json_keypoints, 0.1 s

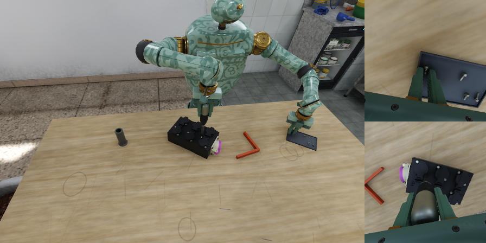R 553 -162 247, 5 -1 -100, -16 -99 0, 34. L 519 357 18, 0 0 -100, 58 82 0, 10. Base. Camera 1116 -328 797, -69 8 -72, 12 99 1
{"right": {"points": [547.6, -161.4, 366.7, 557.5, -135.5, 246.8, 548.7, -189.2, 246.8]}, "left": {"points": [519.4, 357.4, 138.4, 527.7, 369.7, 18.3, 510.4, 345.1, 18.4]}, "base": [0.0, 0.0, 0.000]}

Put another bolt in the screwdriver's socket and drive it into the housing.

{"right": {"points": [548.0, -160.9, 367.8, 557.0, -139.9, 248.0, 549.8, -183.8, 248.0]}, "left": {"points": [518.5, 357.0, 135.3, 525.8, 368.1, 15.3, 510.4, 345.8, 15.3]}}
